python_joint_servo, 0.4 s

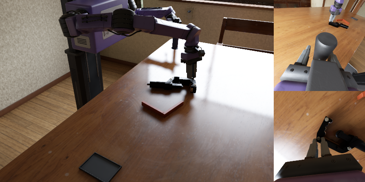R joints 103 3 63 64 -52 -86 -68, 599 -9 51, 16 -10 -98, -50 -87 1, 15. L joints 119 138 61 125 -33 -73 -49, 359 400 119, 62 -67 -41, -73 -68 0, 59. Torso joints 639. Camera 880 -1028 600, -43 73 -53, 87 50 -1
right.servo_j([1.794, 0.052, 1.091, 1.120, -0.908, -1.498, -1.179])
right.gripper.move(0.015)
left.servo_j([2.082, 2.416, 1.064, 2.176, -0.575, -1.275, -0.857])
left.gripper.move(0.059)
torso.move(0.639)

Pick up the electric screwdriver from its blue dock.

right.servo_j([1.793, 0.052, 1.091, 1.120, -0.909, -1.497, -1.179])
left.servo_j([2.074, 2.411, 1.060, 2.179, -0.579, -1.259, -0.865])
